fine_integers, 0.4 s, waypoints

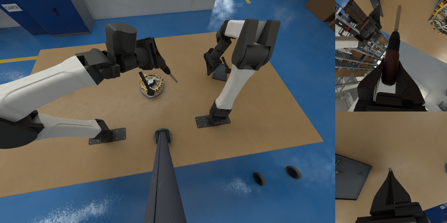R 350 -347 54, -3 28 -96, -30 91 28, 1. L 279 -34 257, 65 -66 -39, 50 75 -43, 34. Camera -103 -9 621, 38 -6 -92, -15 -99 0
34999,-34699,5449,-4789,30539,4508,144,27906,-3447,25713,3121,20420,-8203,3437

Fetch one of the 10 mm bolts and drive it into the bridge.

32523,-28181,6136,2083,31512,7057,0,27927,-3446,25738,3122,20417,-8218,2437
